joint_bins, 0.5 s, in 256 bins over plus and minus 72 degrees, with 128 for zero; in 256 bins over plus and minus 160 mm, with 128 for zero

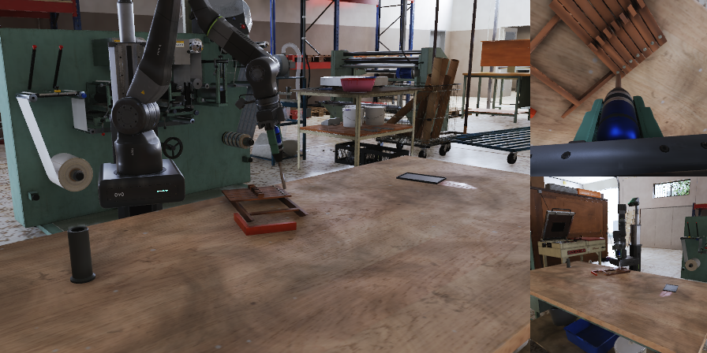R joints -61 30 97 9 42 1, 323 383 173, 0 20 -98, -81 58 12, 36. Torso joints 439. Base. Camera 1676 -72 420, -93 29 -23, 30 95 -1

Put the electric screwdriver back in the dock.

122 137 112 115 151 143 61 128 128 128 128
